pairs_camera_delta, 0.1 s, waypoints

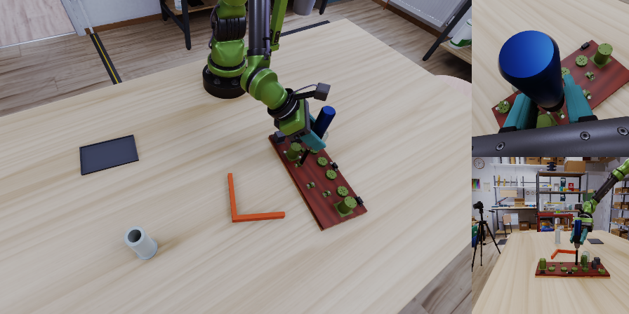R 200 -47 593, 71 47 52, -12 81 -57, 37. Camera 588, 7 -56 -83

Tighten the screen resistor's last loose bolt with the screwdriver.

position x=+0 y=+1 z=+2 rotation rx=+0.1 ry=+0.4 rz=+0.0 grip=-36
